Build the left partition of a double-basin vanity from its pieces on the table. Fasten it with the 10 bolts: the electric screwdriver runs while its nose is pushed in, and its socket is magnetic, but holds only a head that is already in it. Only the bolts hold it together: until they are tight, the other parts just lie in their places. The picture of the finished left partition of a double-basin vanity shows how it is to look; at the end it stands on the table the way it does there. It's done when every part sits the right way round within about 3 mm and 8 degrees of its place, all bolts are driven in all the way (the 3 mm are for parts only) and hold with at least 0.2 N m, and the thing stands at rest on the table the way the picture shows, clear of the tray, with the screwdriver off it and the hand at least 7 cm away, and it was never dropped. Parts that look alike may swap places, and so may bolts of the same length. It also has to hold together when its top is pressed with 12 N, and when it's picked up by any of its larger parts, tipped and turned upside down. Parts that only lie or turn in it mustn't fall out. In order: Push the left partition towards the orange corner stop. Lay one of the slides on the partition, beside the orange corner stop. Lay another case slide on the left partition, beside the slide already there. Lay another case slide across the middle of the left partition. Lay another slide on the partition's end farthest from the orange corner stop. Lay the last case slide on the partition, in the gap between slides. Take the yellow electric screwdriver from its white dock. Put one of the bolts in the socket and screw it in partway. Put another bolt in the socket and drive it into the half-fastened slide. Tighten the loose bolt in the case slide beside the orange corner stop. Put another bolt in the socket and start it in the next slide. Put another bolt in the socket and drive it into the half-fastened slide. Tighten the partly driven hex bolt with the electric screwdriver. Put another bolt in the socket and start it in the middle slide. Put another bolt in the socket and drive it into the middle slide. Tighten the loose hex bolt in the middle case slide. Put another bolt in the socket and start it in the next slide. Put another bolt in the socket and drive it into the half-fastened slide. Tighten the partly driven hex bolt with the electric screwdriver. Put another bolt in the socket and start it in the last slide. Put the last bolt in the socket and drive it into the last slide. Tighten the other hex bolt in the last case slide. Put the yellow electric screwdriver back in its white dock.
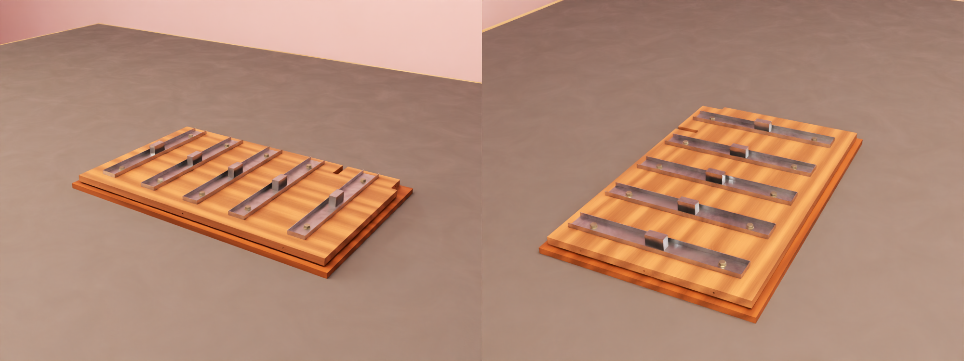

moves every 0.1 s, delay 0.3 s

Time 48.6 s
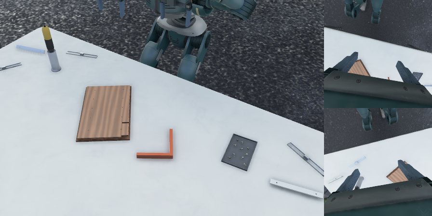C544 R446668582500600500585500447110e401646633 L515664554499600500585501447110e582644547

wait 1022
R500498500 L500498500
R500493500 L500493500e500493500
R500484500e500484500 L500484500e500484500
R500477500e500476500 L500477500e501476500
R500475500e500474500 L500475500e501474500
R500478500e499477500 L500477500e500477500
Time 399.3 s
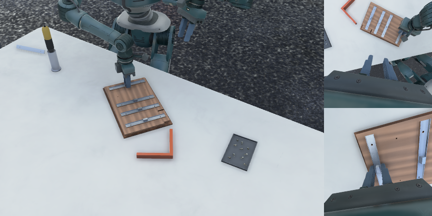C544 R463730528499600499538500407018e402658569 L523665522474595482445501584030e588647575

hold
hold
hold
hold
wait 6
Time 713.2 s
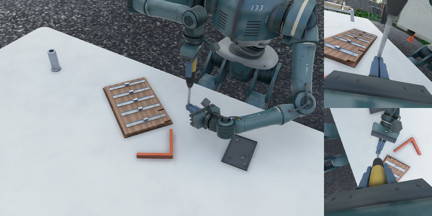C544 R527676481500600500464500407032e479634537 L528717481447527580583500555002e628696462

R500500500500549500500
R501500501500549500500e500492502
R501500500500547500500
R501500500500545500500
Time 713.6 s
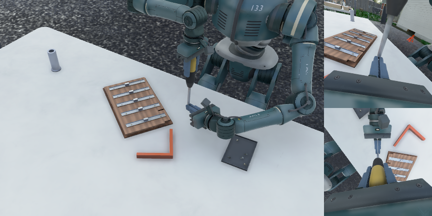C544 R527676481500600501424501435032e479633537 L528717481447527580583500555002e628696462

R500501500500535500500
R500500500500518500500
hold
hold
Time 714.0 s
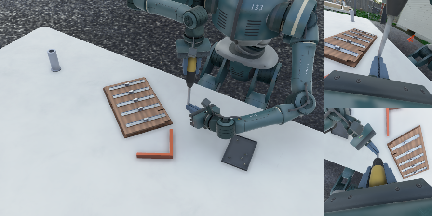C544 R528676481500600502400500495032e479630537 L528717481447527580583500555002e628696462

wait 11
R500498500
R500496500
R501494500
R501494500
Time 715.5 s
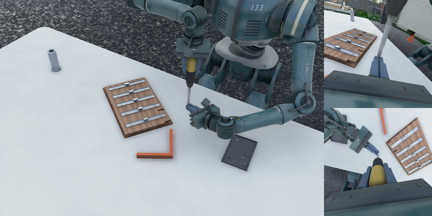C544 R528676481500600502400500504032e480630537 L528717481447527580583500555002e628696462

R500495501
hold
R500497502
hold
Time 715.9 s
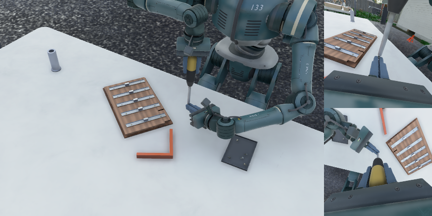C544 R528674481500600502400500504032e480629537 L528717481447527580583500555002e628696462

R500497501
R500497501
R500497502
R501498502 L500501500
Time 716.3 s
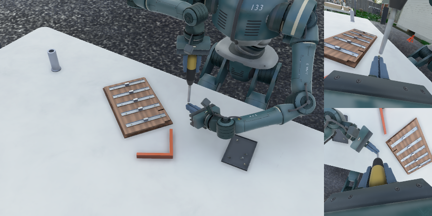C544 R528674482500600502400500504032e480629538 L528717481447527580583500555002e628696462

R501498501
hold
hold
hold
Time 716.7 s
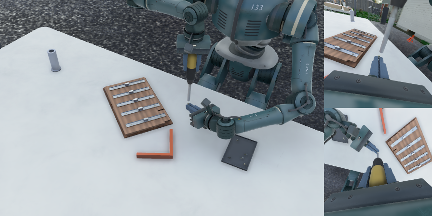C544 R528673482500600502400500504032e479628538 L528717481447527580583500555002e628696462

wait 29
R500500499
R499502498
R499504497
R499504497
R500504499 L500499500
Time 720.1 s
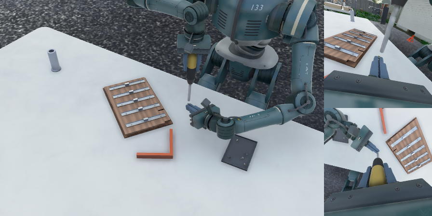C544 R528673482500600502400500504032e480628538 L528717481447527580583500555002e628696462

R500503500
R500503501
R500502500499501500500
R500501500499507500500
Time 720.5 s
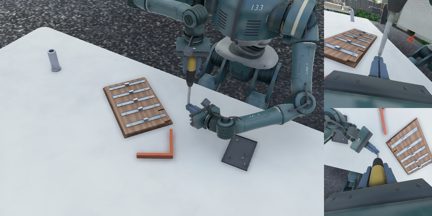C544 R528675481500600502400500504032e480629537 L528717481447527580583500555002e628696462

R500500500500516500500
R500500500500531500500
R500500500500546500500e502491502
R500499500500554500500
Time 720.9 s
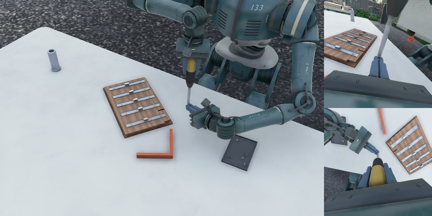C544 R528676481500600501401500511032e479630537 L528717480447527580583500555002e628696462

R500499500500555500500
R500499500500555501500
R501499500500553501500
R500499500500522501500
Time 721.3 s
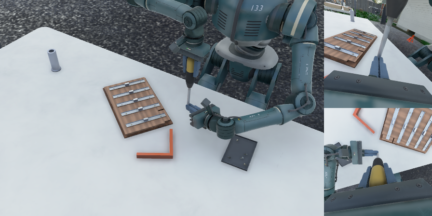C544 R528677481501600501428500569032e480627538 L528717481447527580583500555001e628696462

R500499500500483500500
R499499500500458500500
R500499500500452500500
R500499500500452500500
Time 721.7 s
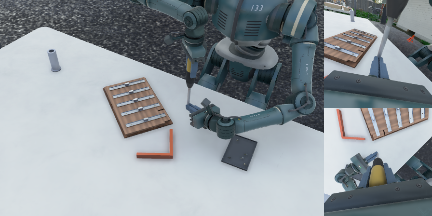C544 R528676481501600501468499595032e480625539 L528717481447527580583500555002e628696462

R500499500500452500500
R500500500499453500500e499504500
R500500500499456500500
R500500500499470500500
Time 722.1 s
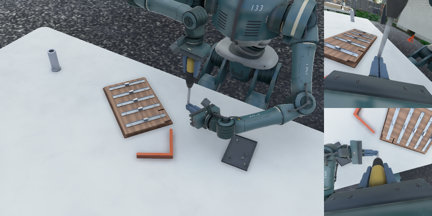C544 R528676481501600502416500554032e480628538 L528717481447527580583500555001e628696462

hold
hold
R500499500500500500500
hold
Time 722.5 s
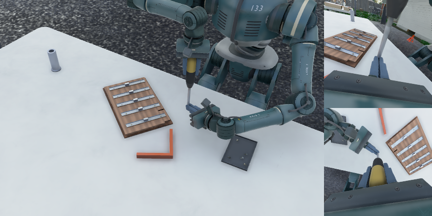C544 R528677481500600501400500505032e479630538 L528717480447527580583500555002e628696462

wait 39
L500500500500500500514
L500500500500500500510
hold
hold
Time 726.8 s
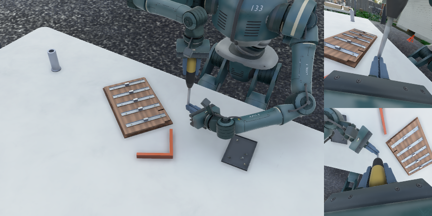C544 R528677481500600501400500505032e479630538 L528717481447527580583500555002e628696462

L502500499
R499496501 L504499495
R495495504 L508497489497501501500
R488496508 L513497481492502503500
R482499513 L519498475485505506500
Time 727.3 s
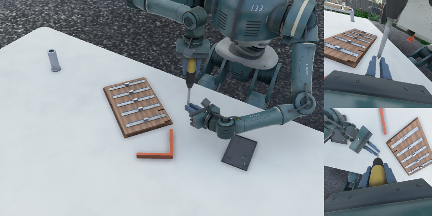C544 R528677481500600501400500505032e479630538 L528717480447527580583500555012e628696462

R478501517 L523501471476508508500
R476502519 L524503470470512510503
R474502519 L525505470467515510500
R472502518 L525506471467517509496
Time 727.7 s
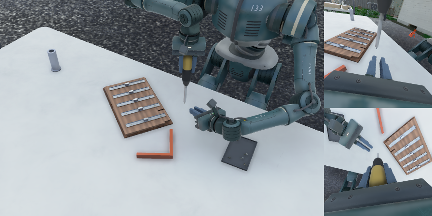C544 R523676484500600501400500505032e476630542 L533716473448534579585509552012e631693459

R472503519 L525506471467519507500
R473503519 L524506470469521506500e510478490
R474503519 L524505470470523505500
R475502519 L525505470471524503500
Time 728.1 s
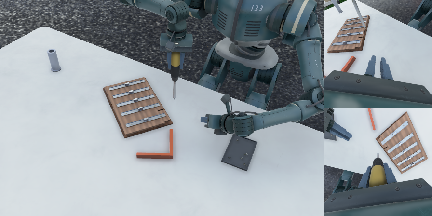C544 R512677492501600501400501505032e470632553 L544718461457561567589539523013e637686454

R474502519 L525504470471526501500
R474503519 L525502470473527499500
R474505519 L526502470474528497500
R477508517 L526504469476529496500
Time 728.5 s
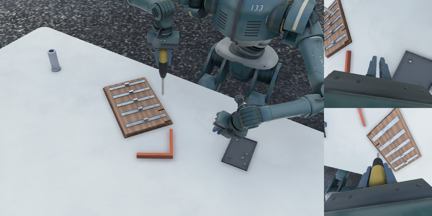C544 R501679500500600501400500505032e465635564 L554720449470583546586545475010e641677450

R483511512e497504519 L526505468477530493500
R491513507 L523508472481527492500
R496510503 L518515478486520493500
R499507501 L511519487492512496500
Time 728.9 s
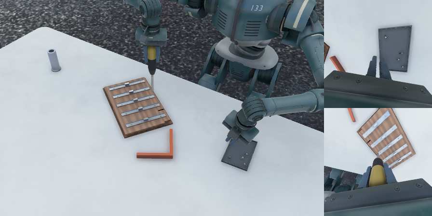C544 R491681508501600501400501505032e463638576 L564721436487597520567524430010e644671448

L505516495496505498500
L501510499
hold
L500501500500500500500
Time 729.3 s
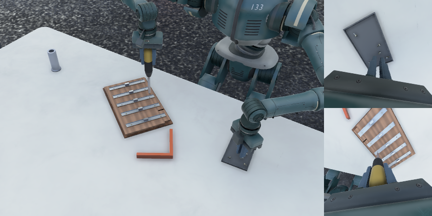C544 R488686510501600501400500505032e462640579 L572726427500600501543502410010e645669448

hold
hold
hold
hold
hold
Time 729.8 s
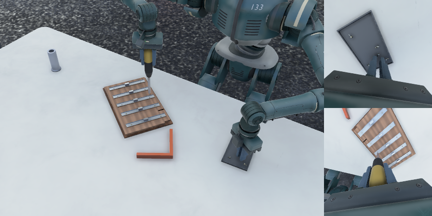C544 R488686509501600501400500505032e462640579 L572729427500600500542500409010e645670448

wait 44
R501501500
R501504499
R501506498
R500505498
R499505499
R500505500
R500504500
